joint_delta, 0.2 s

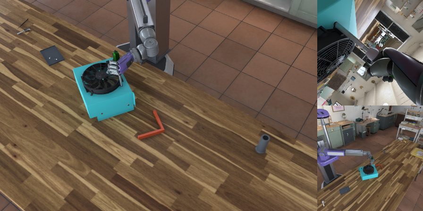R joints -49 84 282 -82 -75 1, 732 444 263, 44 -89 -11, 89 45 -13, 0, tips 34 65 102, 19 32 74, 5 29 74, -9 26 68, -20 28 64. Torso joints 650. Base. Camera 1497 1298 1344, -52 -37 -77, -59 81 0

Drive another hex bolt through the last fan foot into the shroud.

R500496502489496508500t499504498i500499498r500500500l503500493 B500500500
